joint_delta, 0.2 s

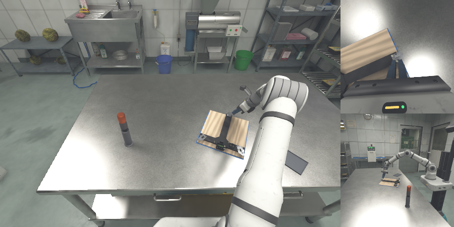R joints 27 58 68 35 52 -96, 736 -234 60, 32 35 -88, 72 -69 -1, 6. Torso joints 455. Base. Head 0 43. Camera 6 151 731, 73 1 -69, 1 -100 0

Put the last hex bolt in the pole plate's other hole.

R506517496550500464498 B500500500
